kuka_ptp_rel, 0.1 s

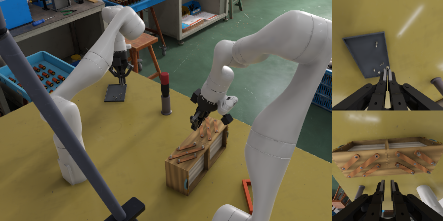R joints 7 31 -44 101 5 44 47, 384 29 199, -6 34 -94, -100 -9 3, 13. L joints -9 67 62 63 -53 94 -152, 534 606 76, -18 -22 -96, 57 -82 8, 2. Camera -348 -544 945, 57 56 -60, 68 -73 -4

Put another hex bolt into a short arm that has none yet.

R: PTP_REL {A1 0.77, A2 2.12, A3 -0.40, A4 -5.73, A5 0.98, A6 4.70, A7 2.69}
R: GRIP(20.4)
L: PTP_REL {A1 0.28, A2 -1.99, A3 -0.95, A4 1.61, A5 0.45, A6 0.51, A7 3.87}
L: GRIP(0.0)
